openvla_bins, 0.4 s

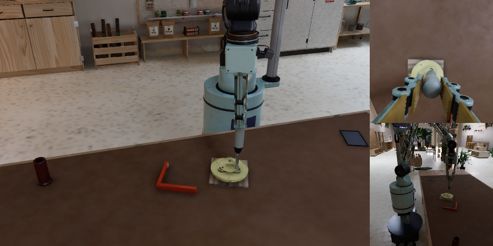R 172 -18 1043, 6 88 48, -24 48 -84, 36. Base. Camera 736, 0 -87 -49

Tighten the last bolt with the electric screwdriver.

126 125 126 129 129 126 35 128 128 128
